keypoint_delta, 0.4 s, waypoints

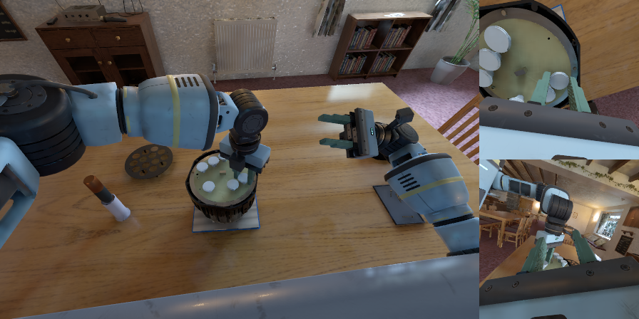R 195 304 354, -96 -26 -12, 2 -48 87, 46. L 11 447 327, 0 100 0, 87 0 -49, 31. Base. Camera 628, 0 75 66, 100 0 0

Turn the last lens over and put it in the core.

R500500500500500500500500500 L500499500510501495490501505 B500500500
